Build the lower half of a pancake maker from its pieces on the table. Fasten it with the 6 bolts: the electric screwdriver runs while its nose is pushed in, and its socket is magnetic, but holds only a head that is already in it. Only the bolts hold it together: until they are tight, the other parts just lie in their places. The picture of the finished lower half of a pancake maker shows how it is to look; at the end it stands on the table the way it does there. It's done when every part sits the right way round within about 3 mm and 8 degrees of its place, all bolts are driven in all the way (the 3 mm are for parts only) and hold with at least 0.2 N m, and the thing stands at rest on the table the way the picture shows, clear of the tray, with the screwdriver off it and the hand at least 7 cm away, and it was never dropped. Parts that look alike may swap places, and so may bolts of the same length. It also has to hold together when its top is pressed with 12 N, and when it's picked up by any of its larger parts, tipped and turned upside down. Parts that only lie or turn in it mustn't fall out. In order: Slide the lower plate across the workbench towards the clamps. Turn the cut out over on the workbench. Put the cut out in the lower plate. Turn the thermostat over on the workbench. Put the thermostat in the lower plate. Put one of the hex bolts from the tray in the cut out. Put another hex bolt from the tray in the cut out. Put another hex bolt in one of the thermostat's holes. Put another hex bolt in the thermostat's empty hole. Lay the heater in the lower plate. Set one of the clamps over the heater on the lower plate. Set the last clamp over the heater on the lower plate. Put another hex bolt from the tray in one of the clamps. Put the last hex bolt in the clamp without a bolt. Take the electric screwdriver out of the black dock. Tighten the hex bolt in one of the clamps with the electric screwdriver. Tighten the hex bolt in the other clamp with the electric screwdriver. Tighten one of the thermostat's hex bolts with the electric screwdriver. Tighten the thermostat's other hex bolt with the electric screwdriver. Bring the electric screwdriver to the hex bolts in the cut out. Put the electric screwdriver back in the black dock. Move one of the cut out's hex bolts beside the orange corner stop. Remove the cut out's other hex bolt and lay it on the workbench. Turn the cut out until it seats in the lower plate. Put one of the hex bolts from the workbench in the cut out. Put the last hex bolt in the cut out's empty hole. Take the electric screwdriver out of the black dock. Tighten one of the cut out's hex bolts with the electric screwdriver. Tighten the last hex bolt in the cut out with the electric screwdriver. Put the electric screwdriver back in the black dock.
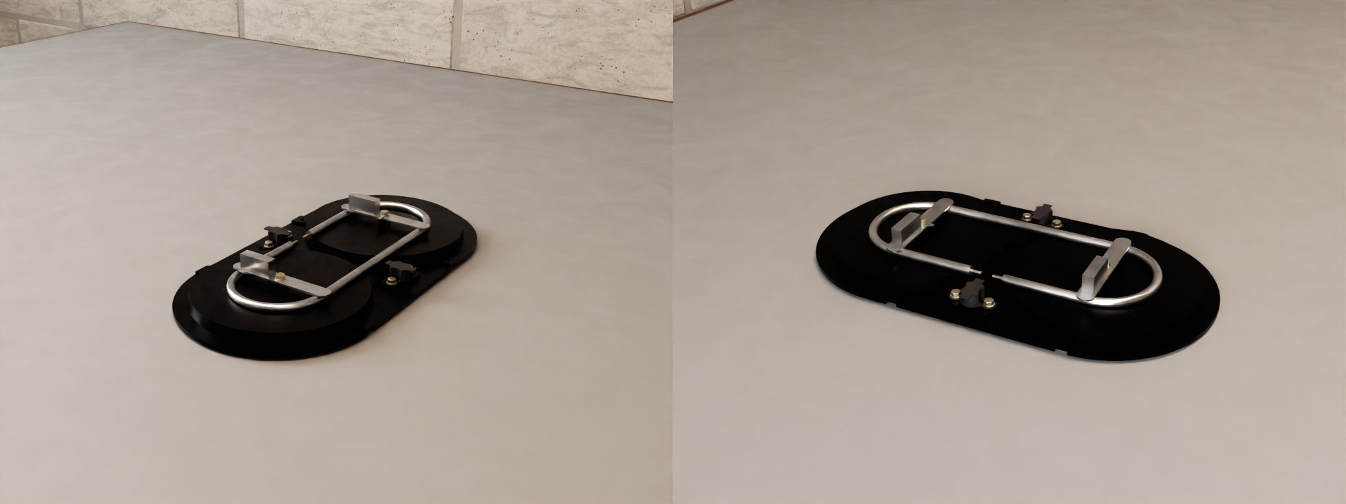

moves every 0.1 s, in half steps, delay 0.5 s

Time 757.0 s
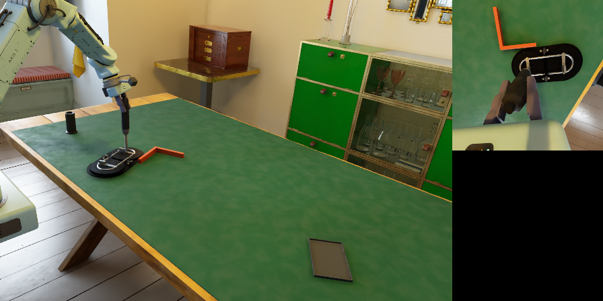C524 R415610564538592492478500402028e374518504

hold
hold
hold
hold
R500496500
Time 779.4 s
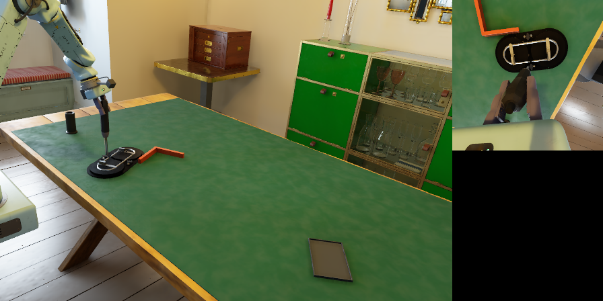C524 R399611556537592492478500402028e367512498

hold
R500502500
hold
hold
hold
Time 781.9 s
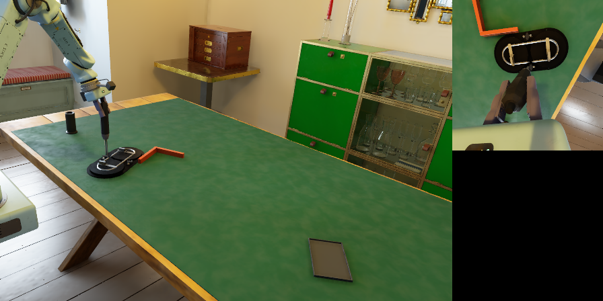C524 R399613555538592492478500402028e367513499

hold
hold
hold
R500510500
hold
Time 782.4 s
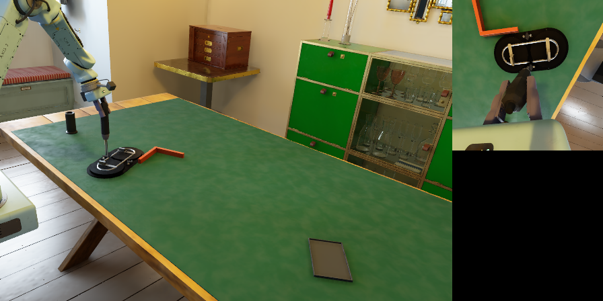C524 R399613555538592491478500402028e368513499

hold
R502508502
hold
R500510502
hold
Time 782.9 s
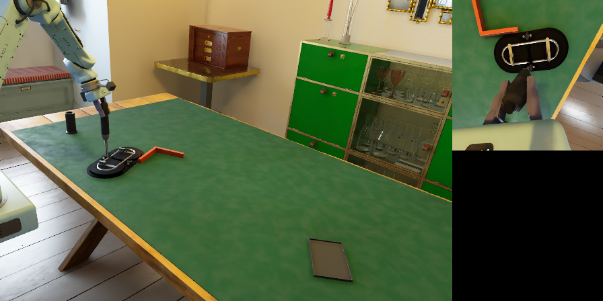C524 R399614555538592492478500402028e368513499

hold
hold
hold
R502510502
hold
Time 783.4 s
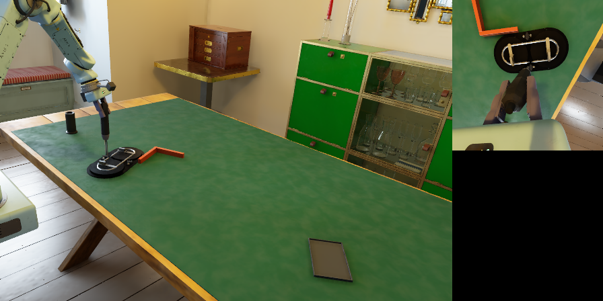C524 R399614555538592492478500402028e368513499

hold
hold
hold
hold
hold
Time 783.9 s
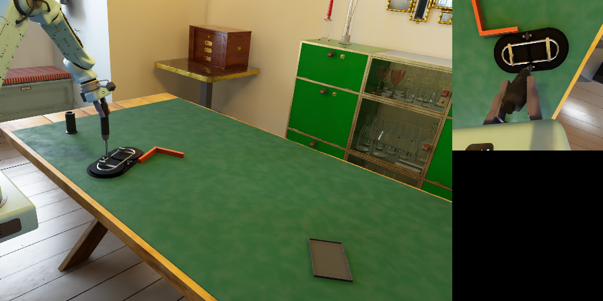C524 R399614555538592492478500402028e368513500

hold
hold
hold
hold
hold
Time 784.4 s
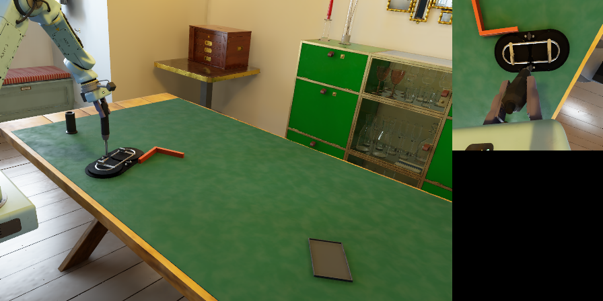C524 R399614555537592492478500402028e368513500

hold
hold
hold
hold
R504502502500500502500
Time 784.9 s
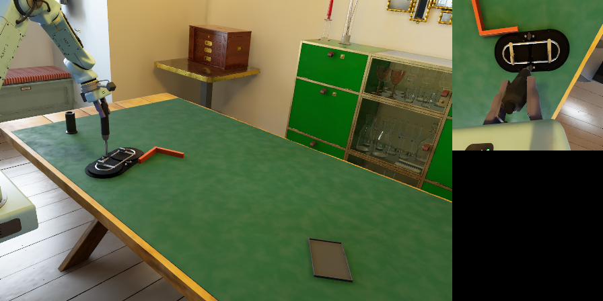C524 R399614555537592492478500402028e368513500

R508496503500500504500
R512498503501500508500
R516502504499500510500
R519502506498500514500
R524504505498500516500
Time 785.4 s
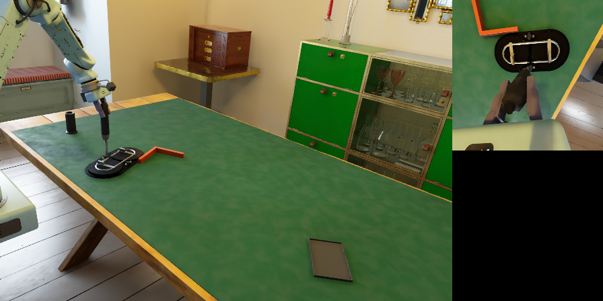C524 R399614555537592492478500402028e368513500

R525504507498500518500
R527504507498500518500
R527506507498500518500
R527506507498500518500
R525506507498500518500
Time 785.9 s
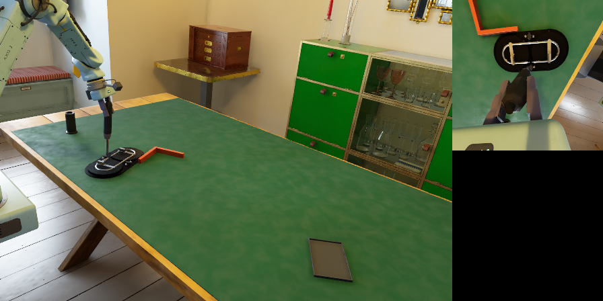C524 R402613556529595490478496402028e373514499

R523506507498500516500
R519504506498500514500
R516504504499500510500
R512502501501502508500
R508500501
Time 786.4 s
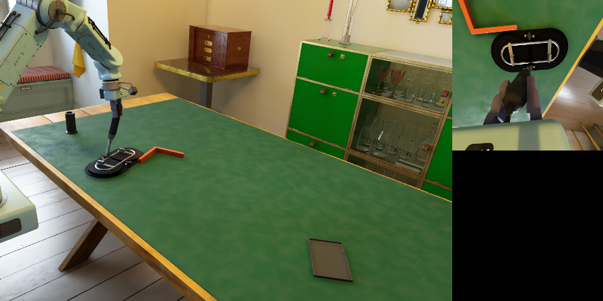C524 R410614558510598485480487403028e385521500

R504494502500500502500
R502490500
R500486500
R500486500
R498490500
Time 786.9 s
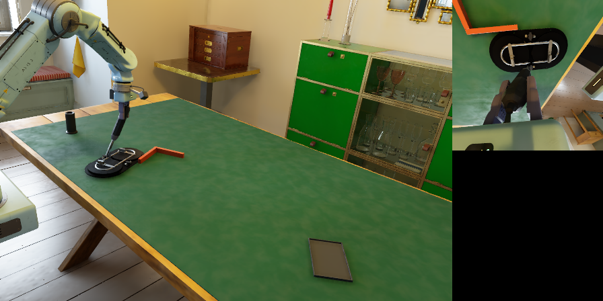C524 R414616559500599484481484403028e390525501

hold
hold
hold
hold
hold
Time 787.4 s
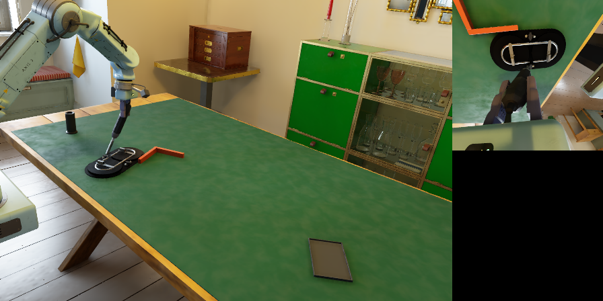C524 R415613559499599483482484403028e390524501

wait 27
R500496500
R496492498500500498500
R489486495503500494500
R471484489504502486500
R456486483505502476500
R444488480507500471500
R440488479508500469500
R444492480505500470500
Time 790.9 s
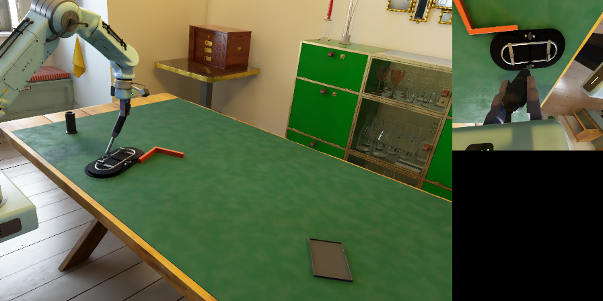C524 R415613559500599483481484403028e390523500

R448494482505498474500
R463496486504498482500
R479498492501500490500
R492500497
R496498500500500498500
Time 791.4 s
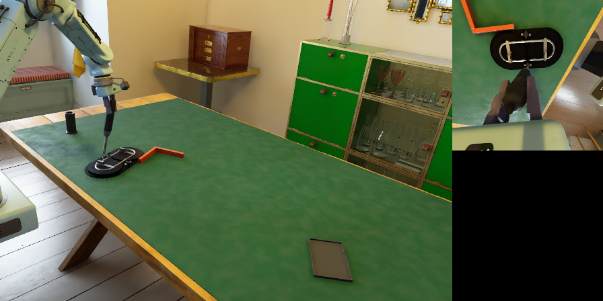C524 R401609554525596489478495403028e371512495

hold
R500498500
hold
hold
hold
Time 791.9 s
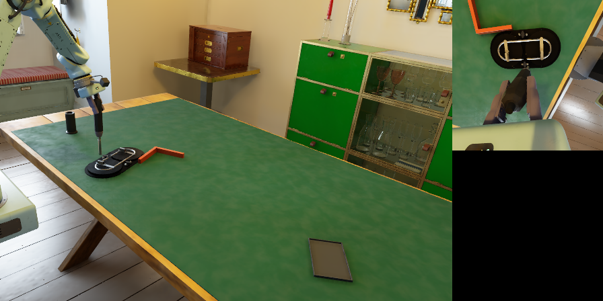C524 R394609551536593491478500402028e365509494

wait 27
R502498500
R504500498
R508500499
R510500499
R510502499
R504504498
hold
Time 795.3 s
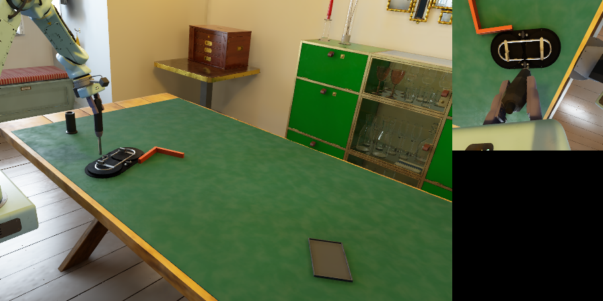C524 R395609551537593492478500402028e365509494

R500500500
hold
hold
hold
hold
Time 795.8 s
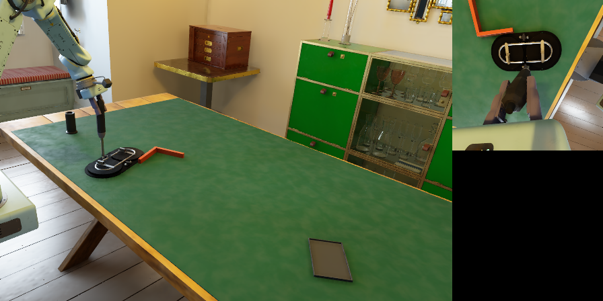C524 R397610551537593492478500402028e366510494

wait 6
R498500500
R498502500
R500504500
hold
R500502500
hold
hold
hold
hold
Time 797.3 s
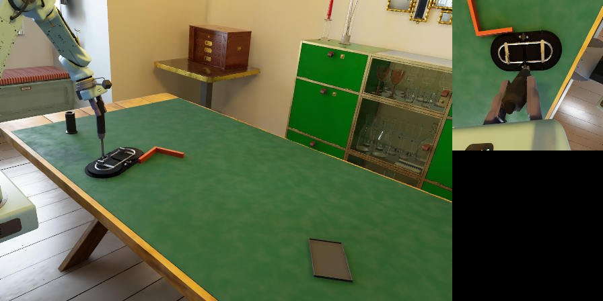C524 R397611551537593492478500402028e366510495

hold
hold
R500502500
R500506500
R498508502
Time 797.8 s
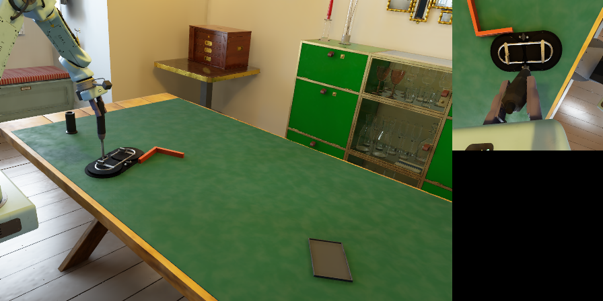C524 R397611551537593492478500402028e366510495

R498508500500498500500
hold
R500506500
R502506500
R500508500
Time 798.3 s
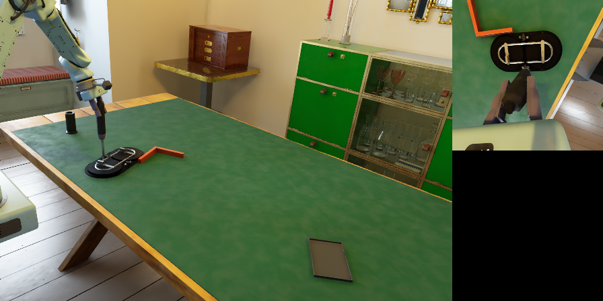C524 R397612551537592492478500402028e366510495

R500508500
hold
hold
R502508500
hold
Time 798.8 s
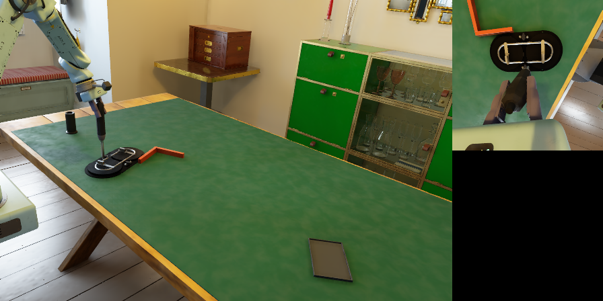C524 R396612551537592492479500402028e366511496

R500508502
hold
hold
R502506500
hold
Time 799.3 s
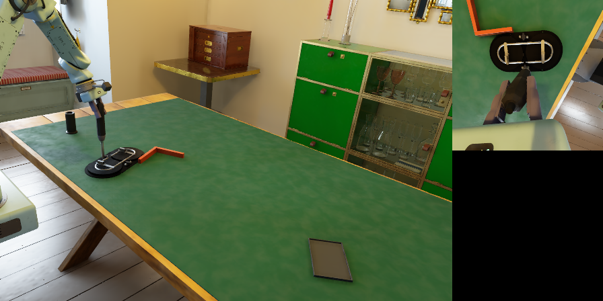C524 R396613551538592492479500402028e366511496

hold
hold
R500508500
hold
hold
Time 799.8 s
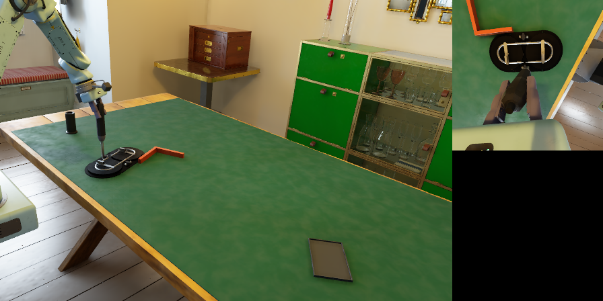C524 R396613551538592492479500402028e366511496

R502508502
hold
R500510500
hold
hold
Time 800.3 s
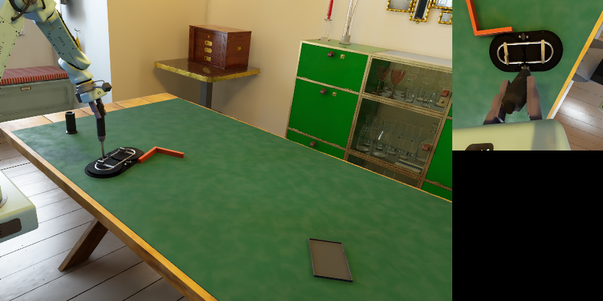C524 R396613551538592492479500402028e366511496

R502508502
hold
R502510500
hold
hold
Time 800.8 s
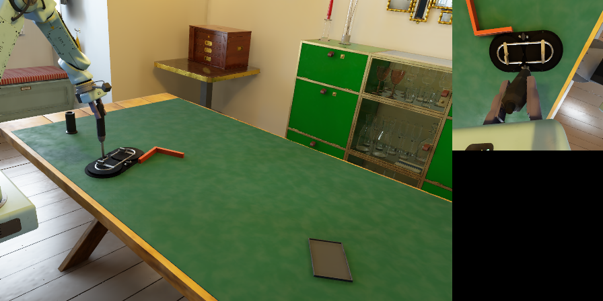C524 R396614551538592492479500402028e366511496

hold
hold
hold
hold
hold
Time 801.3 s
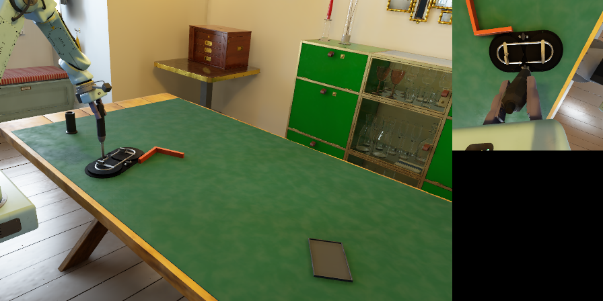C524 R396614551538592492479500402028e366511497

hold
hold
hold
hold
hold
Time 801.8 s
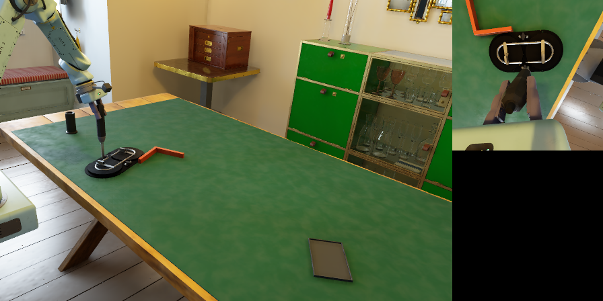C524 R396614551538592492480500402028e367511496

hold
hold
R502506500
R502500498502500502500
R505498494504500504500
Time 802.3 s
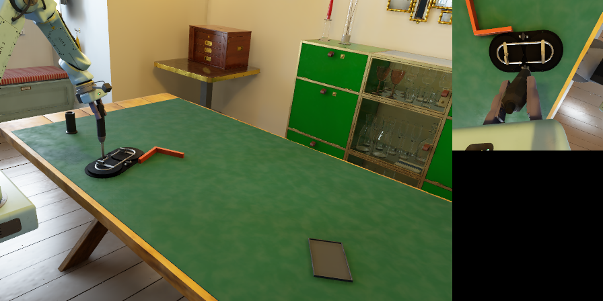C524 R396614551537592492479500402028e367511497

R507500491508500505500
R510504487509500507500
R514506483513500510500
R516506482513500512500
R516506480515500512500
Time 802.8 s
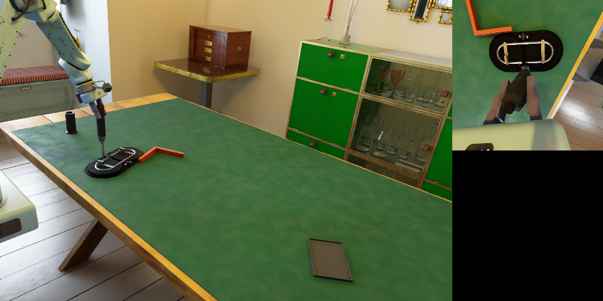C524 R397613551537593492479500402028e367511496

R517508478517502512500
R517508478517502510500
R516510482515500510500
R516510482513500510500
R514510483513500510500
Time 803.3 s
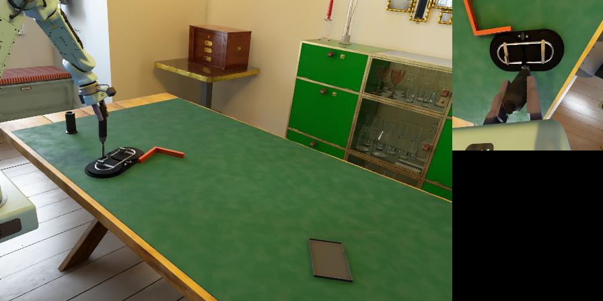C524 R400614547529596501479508403028e370508489

R512508485511500507500
R509506489508500505500
R507504493506502503500
hold
R502496498
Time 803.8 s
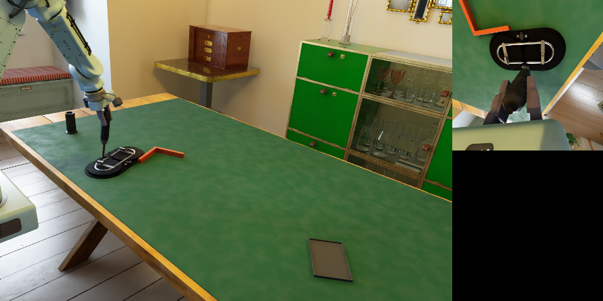C524 R404616541518597515477519405028e376506481

R502490500
R500484500
R498486500
hold
hold
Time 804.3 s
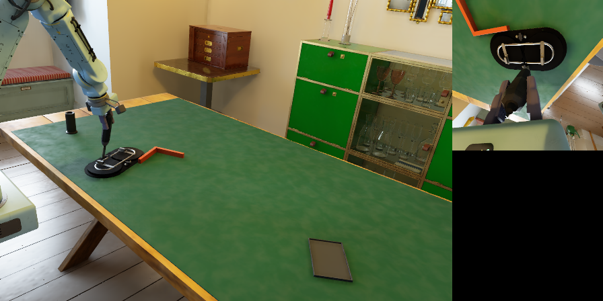C524 R406617538513597522475524406028e380506477

hold
R500498500
hold
hold
hold
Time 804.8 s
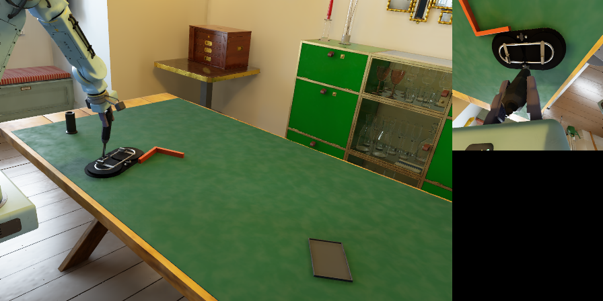C524 R407615538514597522475524406028e379506475

hold
hold
hold
hold
hold
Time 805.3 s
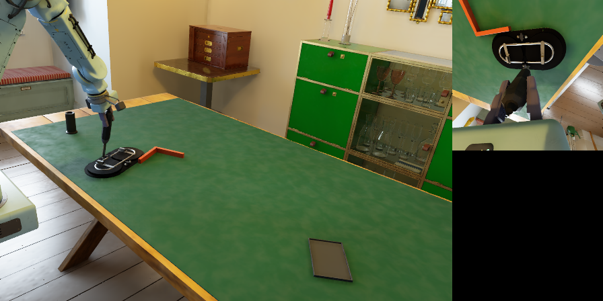C524 R407615538514597522475524406028e379506475

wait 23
R500492500
R500484500
R504472502500498500500
R509466507496498498500
R523470515489500493500
R532478524483500486500
R541482531478500483500
